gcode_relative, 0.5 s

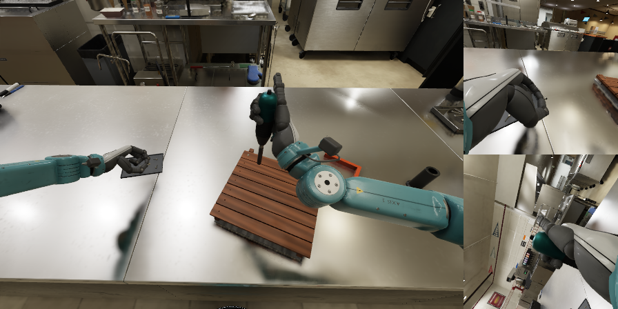R 497 -22 373, 29 88 39, 96 -29 -6, 0, tips 66 97 78, 20 30 83, 5 25 67. L 566 280 71, 0 -74 -67, -100 1 -1, 0, tips 18 -40 106, 19 -53 107, 7 -45 63. Base. Head 0 48. Camera 151 0 591, 67 0 -74, 0 -100 0

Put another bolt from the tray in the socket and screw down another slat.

T1 G91 G1 X-8.0 Y97.3 Z15.4 A0.2 B0.0 C8.5 S0.0
T2 G91 G1 X-35.2 Y-40.1 Z17.7 A-20.2 B0.4 C0.1 S0.1
